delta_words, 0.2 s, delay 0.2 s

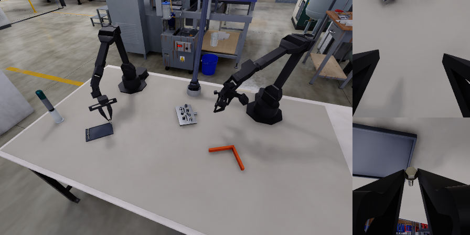R -402 688 684, 26 86 -44, 82 5 58, 13. L 211 625 698, -30 95 10, 34 1 94, 66. Camera 738, -1 71 71, 100 2 0

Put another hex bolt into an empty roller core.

R right 26 up 9 away 7 tipnear 4 ccw 14 tipleft 4 close 4
